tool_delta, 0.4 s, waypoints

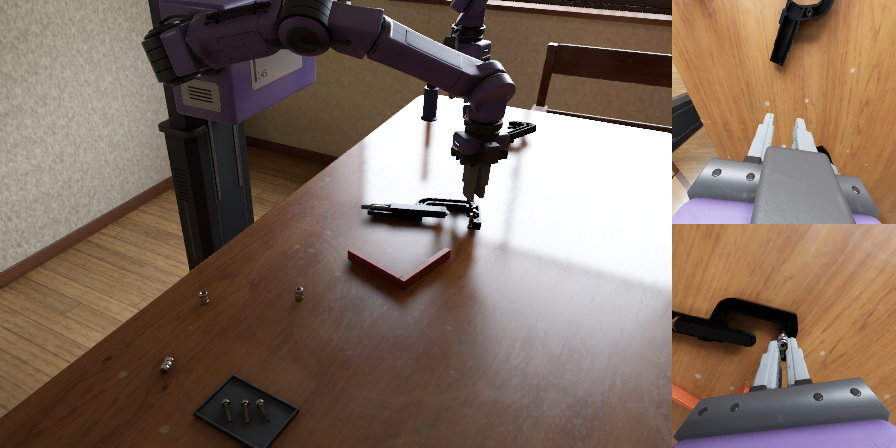R 265 537 981, 0 100 1, 96 0 27, 13. L 279 433 1245, 0 100 0, 71 0 -71, 30. Camera 600, -1 53 85, 100 1 0

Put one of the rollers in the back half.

R498500502501498500487 L500500500500500500500
